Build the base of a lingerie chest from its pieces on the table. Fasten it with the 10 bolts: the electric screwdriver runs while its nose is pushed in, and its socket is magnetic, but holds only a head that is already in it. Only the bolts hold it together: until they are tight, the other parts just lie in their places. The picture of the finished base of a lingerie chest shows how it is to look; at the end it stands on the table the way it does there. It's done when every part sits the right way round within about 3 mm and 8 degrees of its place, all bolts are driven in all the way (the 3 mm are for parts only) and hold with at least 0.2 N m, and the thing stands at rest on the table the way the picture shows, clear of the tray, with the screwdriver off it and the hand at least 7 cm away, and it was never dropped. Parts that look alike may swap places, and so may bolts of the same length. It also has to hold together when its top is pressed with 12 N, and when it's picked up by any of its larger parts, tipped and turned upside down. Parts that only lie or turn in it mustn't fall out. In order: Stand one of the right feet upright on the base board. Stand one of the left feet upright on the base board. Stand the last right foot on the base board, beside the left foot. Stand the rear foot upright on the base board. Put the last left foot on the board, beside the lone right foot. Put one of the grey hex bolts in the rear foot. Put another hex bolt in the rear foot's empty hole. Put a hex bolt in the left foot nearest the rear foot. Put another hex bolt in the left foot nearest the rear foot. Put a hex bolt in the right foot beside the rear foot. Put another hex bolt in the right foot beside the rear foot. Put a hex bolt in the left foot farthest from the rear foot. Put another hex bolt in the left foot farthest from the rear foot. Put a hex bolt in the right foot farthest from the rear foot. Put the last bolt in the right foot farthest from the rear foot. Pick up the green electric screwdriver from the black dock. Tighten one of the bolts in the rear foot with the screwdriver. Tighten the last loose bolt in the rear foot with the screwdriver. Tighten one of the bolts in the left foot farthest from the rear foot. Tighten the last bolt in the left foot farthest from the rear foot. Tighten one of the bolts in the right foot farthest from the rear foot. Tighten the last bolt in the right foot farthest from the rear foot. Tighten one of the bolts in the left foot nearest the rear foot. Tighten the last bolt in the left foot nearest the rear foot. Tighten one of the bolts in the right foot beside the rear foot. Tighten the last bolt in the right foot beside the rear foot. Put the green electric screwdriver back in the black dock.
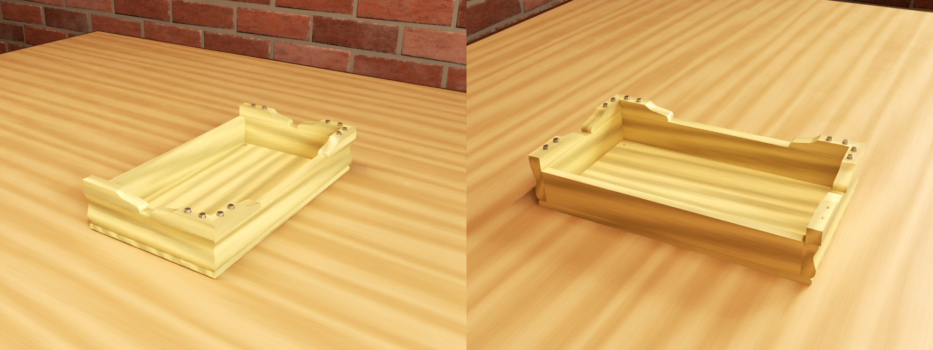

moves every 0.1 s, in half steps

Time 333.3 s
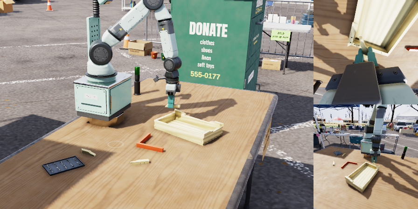C519 R521668712500600500478500402016e496532723

R477506400498534500500
R473510401498534500500
R466512398500536500500
R463512402500536500500
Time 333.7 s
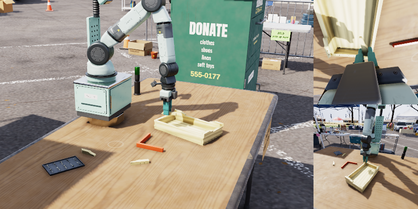C519 R514670690500600500454500411016e496533705

R460512407500536500500
R454512408500538500500
R449512415500536500500
R445516415498536500500
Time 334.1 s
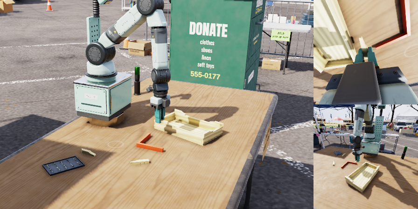C519 R504672671500600501431500428016e492535687

R445520415498538500500
R441524420500538500500
R434528423500538500500
R440530436500534500500
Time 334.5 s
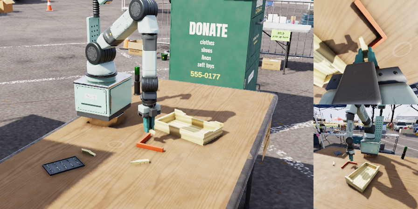C519 R493677655500600501415500447016e484539669

R449530447500530500500
R469526466498520500500
R483520482498510500500
R495510493
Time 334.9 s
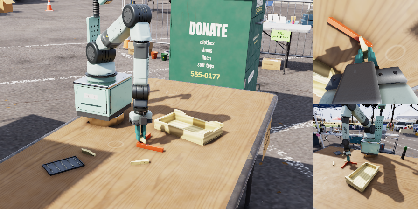C519 R483683646500600500407500464016e478544658

hold
hold
hold
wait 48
R501502504
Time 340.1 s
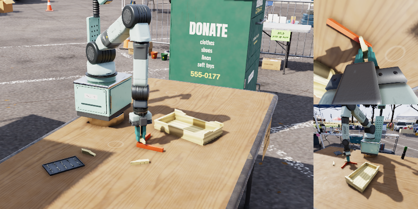C519 R483684645500600500407500464016e478544658

R501506508
R502506510502502500500
R501506506
R500506502500500500500
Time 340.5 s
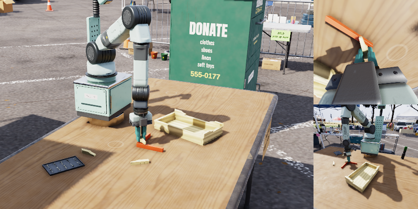C519 R483685647500600501406500465016e478545657

R500508500
R500508500
R500506500
R500500500
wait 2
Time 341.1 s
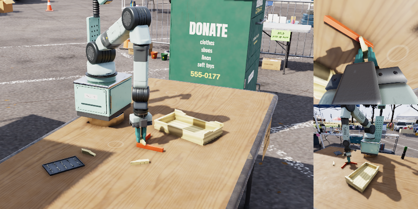C519 R483686647500600500406500465016e478546656

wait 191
R500498500
hold
R499498496
R497498492
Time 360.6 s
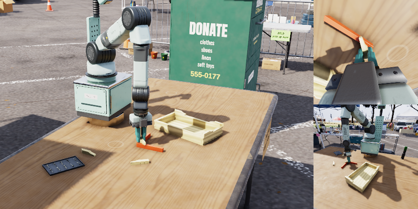C519 R483686646500600500406500465016e478546657

R497498492
R497500492
R497504494
R498508498
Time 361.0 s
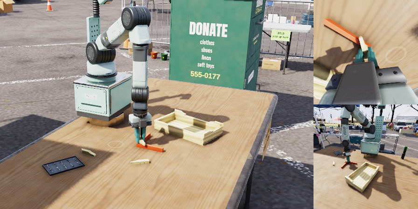C519 R483686645500600500406500465016e477546656

R500508502
R500500500
hold
hold
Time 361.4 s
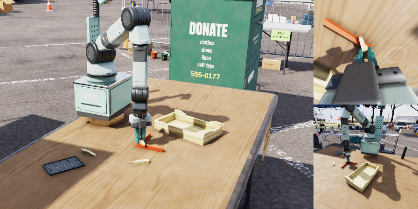C519 R483686645500600500406500465016e477547656

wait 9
R500500500500500500515
R500500502500500500510
hold
hold
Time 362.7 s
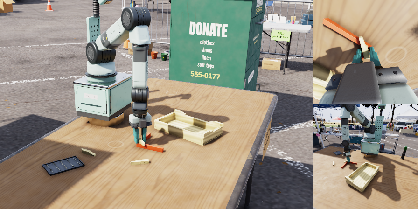C519 R483686645500600500406500465026e477547656

hold
R500492500
R500484500
R500478500
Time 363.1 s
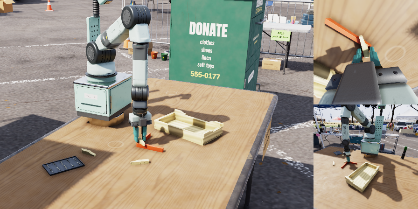C519 R483684645500600500406500465026e477545657

R500476500500498500500
R502476498498486498500
R501478496496472499500
R499482496496456499500
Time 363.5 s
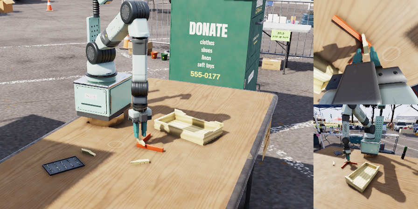C519 R483679645501600498413500451026e476540660

R499488494495446497500
R499490494495444495500
R499492496495442495500
R499494496495442493500
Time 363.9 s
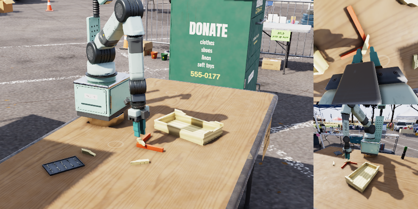C519 R483677644506600496441500419026e470538658

R499496494495442493500
R499498496497442492500
R500500498497442492500
R500502498499442492500
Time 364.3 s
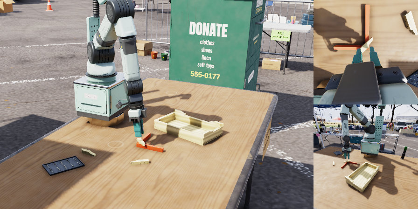C519 R482676643513599498481500402026e461538653

R500504498501442492500
R498508498501442492500
R498510500501444492540
R498516500501454494540
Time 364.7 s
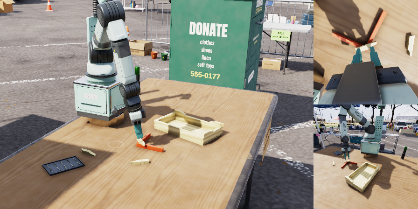C519 R482678642519598505524500403035e452541647

R498522500501466496540
R502514500500482498540
R500504498500496500537
R500500498500500500500
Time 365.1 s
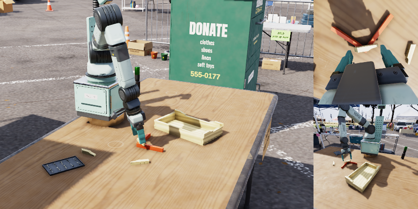C519 R482681642519598508535500406092e450545644

R500500500
hold
hold
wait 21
R500504500
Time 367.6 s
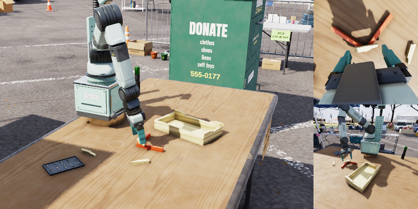C519 R482681642519598508535500406094e449545644

R500508500
R500510500
R500510500
R500512500
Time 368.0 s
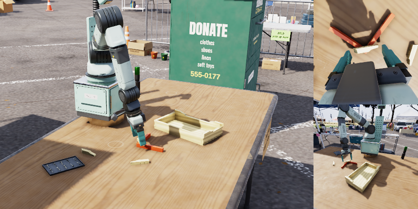C519 R482683643519598508535500406094e450546643

R500512500
R500512500
R500510500
R500510500
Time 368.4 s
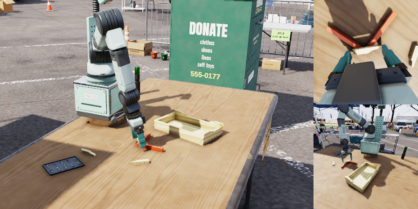C519 R482685642519598508535500406094e451549641

R500510500
R500508500
R500506500
hold
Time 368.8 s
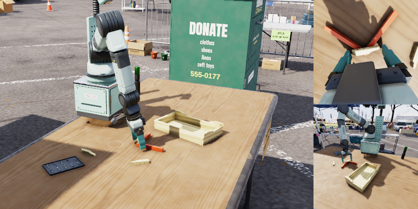C519 R482687642519598508535500406094e452550641

hold
R500500500500500500460
R500500500500500500460
R500500500500500500460
R500500500500500500460
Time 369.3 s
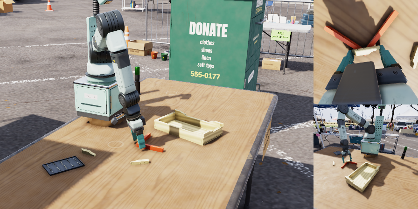C519 R482687642519598508535500406079e452550640

R500500500500500500490
R500500500500500500490
R500500500500500500490
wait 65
R500490500
R502478500
R506472501497510509500
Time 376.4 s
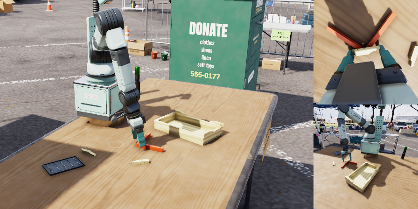C519 R482684642519598507534500406078e451548642

R513472504495524517500
R519476505494536527500
R523480507495544535500
R529484508496550537500
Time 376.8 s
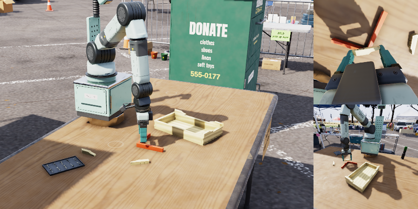C519 R487679644498600501506502400078e472542656

R532488509498550539500e627516604
R530492512502550540500
R533492515506550540500
R529496516510550537500
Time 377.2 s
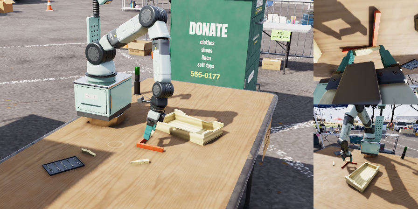C519 R493677646471595510468500405078e496547675

R529498518513550534500
R529498518517550534500
R531500520521550533500
R534502521525550529500
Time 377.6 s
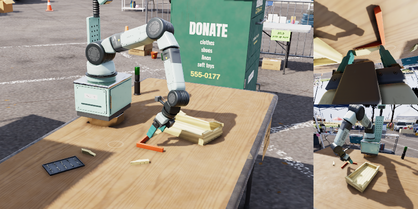C519 R500677650457583536435500424078e504561675

R534502521528550526500
R534504521530550524500
R538508521532552521500
R541514520535552517500
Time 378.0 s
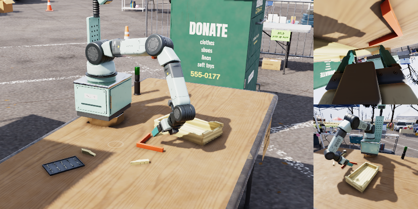C519 R509678655464564568411500454078e503578664

R541520520537552515500
R537528517532544511500
R530534512525536506500
R519530507514524502500
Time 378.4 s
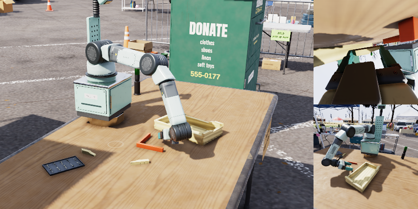C519 R516684658483545588402500481078e497596654

R509524503506512501500
R504514501
hold
hold
hold
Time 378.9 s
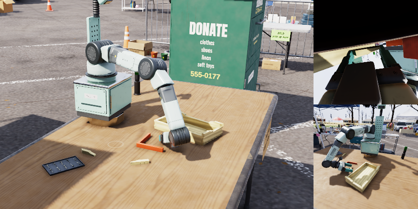C519 R517686658486544589401500484078e496601653

hold
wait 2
R500504500
R500508498
R500508498
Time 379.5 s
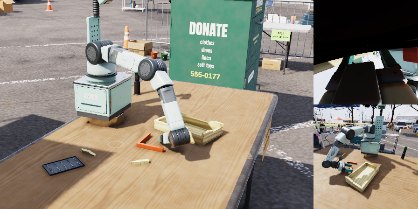C519 R517687658486544589401500484078e496602653

R500506498
R500506500
R500506500
R500500500
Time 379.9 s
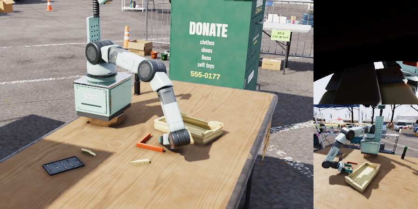C519 R517688658486543589401500484078e495603653

hold
hold
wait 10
R500500500502500500516
hold
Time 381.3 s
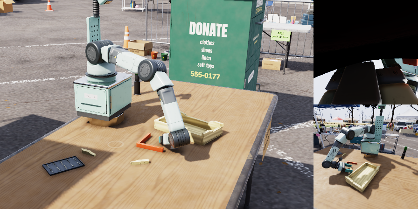C519 R517688658486544589401500484078e495603653

R500500500500500500500
hold
R498496500498496498500
R496480501490486498500
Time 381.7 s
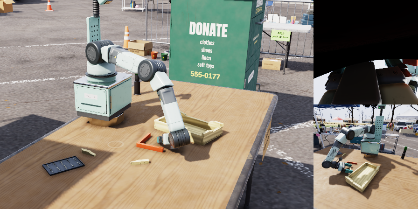C519 R517688658485544589401500483094e496602653

R494468499481474495500
R493474497474462492500
R493482495470454488500
R495490493467450485500
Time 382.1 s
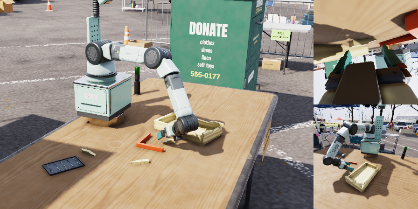C519 R515682657467560573409501458094e503588661

R495494493469448480500
R497496492470448478500
R499498492472448476500
R501500492476448473500
